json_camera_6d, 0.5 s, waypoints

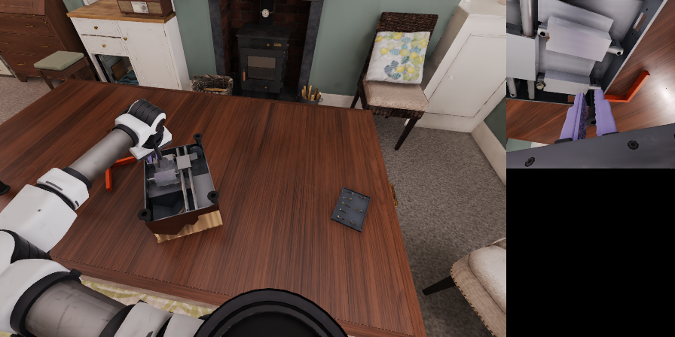R -318 -36 738, -32 37 87, -67 56 -49, 12. Base. Head 11 48. Camera 679, 0 -67 -74
{"arm": {"position": [-0.318, -0.036, 0.738], "rotation": [0.672, 0.738, -0.066, -0.666, 0.563, -0.490], "gripper": 0.012}, "base": [0.000, 0.000, 0.000], "head": [0.189, 0.839]}

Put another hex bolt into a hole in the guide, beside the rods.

{"arm": {"position": [-0.117, -0.010, 0.722], "rotation": [0.803, 0.468, -0.368, -0.595, 0.605, -0.529], "gripper": 0.012}, "base": [0.000, 0.000, 0.000], "head": [0.188, 0.839]}
